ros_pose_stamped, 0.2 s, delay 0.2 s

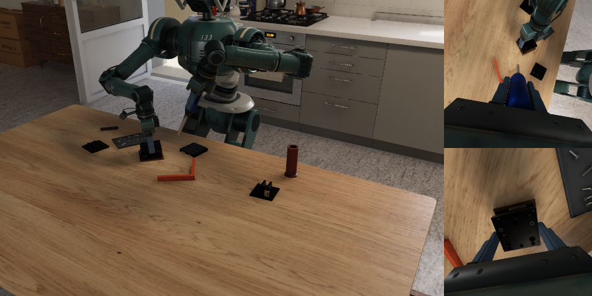R 418 -4 807, -5 5 -100, -68 -73 0, 80. L 439 223 1034, -1 -46 -89, -99 -14 8, 35. Base. Camera 1525 1064 1551, -74 -49 -45, -55 83 0
right_pose: {position: {x: 0.4179, y: -0.0044, z: 0.8067}, orientation: {x: -0.931, y: 0.364, z: 0.034, w: 0.015}}
right_gripper: {position: 0.0797}
left_pose: {position: {x: 0.4389, y: 0.2230, z: 1.0341}, orientation: {x: 0.740, y: -0.629, z: 0.152, w: 0.184}}
left_gripper: {position: 0.0351}
base: {forward: 0.0000, left: 0.0000, turn_left: 0.000}

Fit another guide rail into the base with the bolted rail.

right_pose: {position: {x: 0.4200, y: -0.0061, z: 0.8023}, orientation: {x: -0.931, y: 0.364, z: 0.033, w: 0.014}}
right_gripper: {position: 0.0697}
left_pose: {position: {x: 0.4387, y: 0.2231, z: 1.0352}, orientation: {x: 0.739, y: -0.629, z: 0.153, w: 0.184}}
left_gripper: {position: 0.0000}
